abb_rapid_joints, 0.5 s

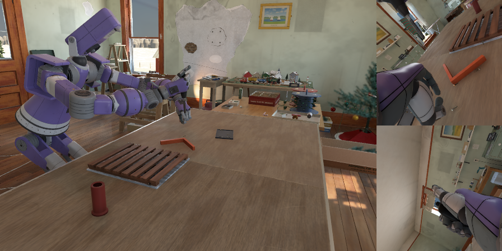R joints 107 38 -82 93 120 36 52, 680 -23 1111, 31 85 42, 91 -39 12, 0, tips 66 95 79, 21 34 77, 5 29 64, -11 28 61. L joints 97 39 -64 84 80 -49 -23, 641 91 828, 19 -10 -98, -53 83 -19, 0, tips 18 -36 106, 19 -58 108, 6 -44 74, -10 -40 66. Torso joints 321. Base. Camera 903 -1244 1237, -17 94 -29, 98 18 2
T_ROB_R: MoveAbsJ [107.2,37.9,-81.9,93.3,119.7,35.5,52.1], vmax, fine, tool0;
T_ROB_R: g_MoveTo 0.0;
T_ROB_R: Set_thumb [66.2,95.2,79.4];
T_ROB_R: Set_index [20.9,34.2,77.0];
T_ROB_R: Set_middle [5.3,29.2,63.9];
T_ROB_R: Set_ring [-11.4,28.3,60.7];
T_ROB_L: MoveAbsJ [96.7,38.6,-63.7,84.0,79.7,-49.1,-23.0], vmax, fine, tool0;
T_ROB_L: g_MoveTo 0.0;
T_ROB_L: Set_thumb [17.7,-36.1,106.3];
T_ROB_L: Set_index [18.8,-58.0,108.2];
T_ROB_L: Set_middle [6.1,-43.6,74.1];
T_ROB_L: Set_ring [-10.2,-40.1,65.9];
Set_torso [321.2];
Set_base [0.0,0.0,0.0];

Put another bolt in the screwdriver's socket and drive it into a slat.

T_ROB_R: MoveAbsJ [107.2,38.0,-82.0,93.3,119.6,35.4,52.1], vmax, fine, tool0;
T_ROB_R: Set_thumb [63.7,96.0,79.3];
T_ROB_R: Set_index [21.1,34.3,73.2];
T_ROB_R: Set_middle [5.5,31.0,60.9];
T_ROB_R: Set_ring [-11.5,29.4,59.1];
T_ROB_L: MoveAbsJ [99.7,33.7,-68.5,76.7,71.1,-53.4,-3.7], vmax, fine, tool0;
T_ROB_L: Set_thumb [18.0,-36.5,106.4];
T_ROB_L: Set_index [19.5,-58.4,108.0];
T_ROB_L: Set_middle [6.6,-43.7,73.9];
T_ROB_L: Set_ring [-10.2,-39.8,65.8];
Set_torso [322.7];
Set_base [0.1,0.1,0.0];
